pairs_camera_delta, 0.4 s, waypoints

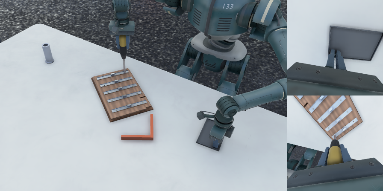R -98 -238 1352, 0 72 69, -100 -3 3, 33. L 292 191 1134, -1 73 68, 55 -57 61, 7. Base. Camera 1692, 1 -73 -68

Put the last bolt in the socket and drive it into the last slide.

R: position x=+0 y=-1 z=-1 rotation rx=+0.1 ry=-0.2 rz=+0.2 grip=-32 | L: position x=-12 y=-9 z=+6 rotation rx=+0.0 ry=+0.0 rz=+0.1 grip=+1 | base forward=+0 left=+0 turn_left=+0.0
